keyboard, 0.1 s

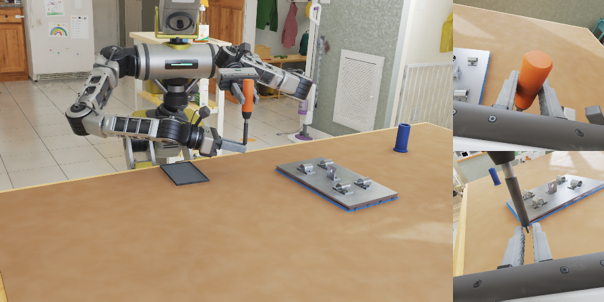R 62 445 1279, 96 23 13, 13 1 -99, 14. L 74 302 1274, 32 39 -87, -94 0 -34, 30. Base. Camera 1285, 2 34 94, 100 -4 0

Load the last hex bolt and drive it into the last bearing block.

R> a1 f1 L> d1 r1 x10
